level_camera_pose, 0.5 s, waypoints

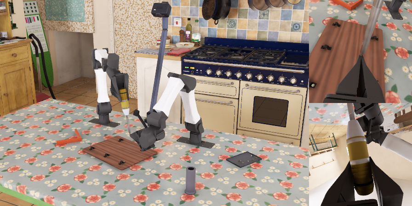R -150 560 1729, 40 35 -85, 92 -8 39, 36. L -118 737 1700, -64 52 57, 67 2 74, 1. Camera 1600, 0 32 95, 100 1 0
R462640682540535415592492539036 L471684675436552557567502574001

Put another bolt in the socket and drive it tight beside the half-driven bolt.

R462640682539535415592492539026 L471685675437553557568503573000
